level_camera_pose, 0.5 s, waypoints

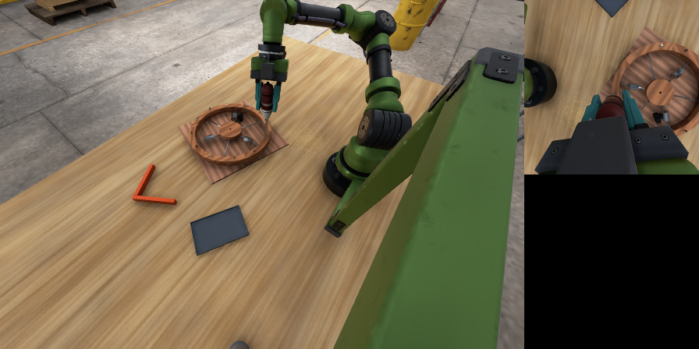R 14 355 480, -7 93 -37, -98 1 21, 39. Camera 534, 0 83 55, 100 0 0
R504589370493593463402501521039

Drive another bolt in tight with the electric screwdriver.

R504591370493593464402501521029
